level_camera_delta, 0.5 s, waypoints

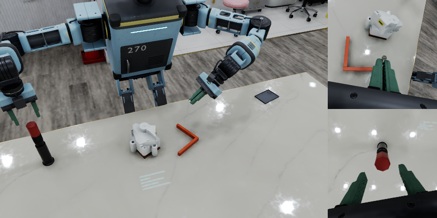R -496 645 676, 0 100 0, 81 0 59, 63. L 125 717 858, -69 69 -22, -51 -25 82, 3. Camera 910, 0 67 75, 100 0 0

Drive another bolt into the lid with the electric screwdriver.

R498561504499473499500 L500500500500500500498
